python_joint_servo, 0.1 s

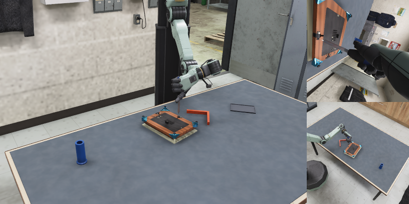R joints -13 39 78 -73 -101 -14, 675 -98 202, -46 -81 -36, 88 -46 -8, 0, tips 80 115 94, 28 39 89, 7 36 73, -15 35 63. Torso joints 537. Base. Camera 2132 -265 836, -90 5 -44, 5 100 1
arm.servo_j([-0.229, 0.672, 1.355, -1.281, -1.766, -0.252])
arm.gripper.move(0.000)
arm.move_thumb(0.080, 0.115, 0.094)
arm.move_index(0.028, 0.039, 0.089)
arm.move_middle(0.007, 0.036, 0.073)
arm.move_ring(-0.015, 0.035, 0.063)
torso.move(0.537)
base.move(0.000, 0.000, 0.000)

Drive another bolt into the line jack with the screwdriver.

arm.servo_j([-0.228, 0.653, 1.391, -1.267, -1.760, -0.265])
arm.move_thumb(0.079, 0.115, 0.096)
arm.move_index(0.028, 0.041, 0.082)
arm.move_middle(0.007, 0.041, 0.069)
arm.move_ring(-0.016, 0.039, 0.058)
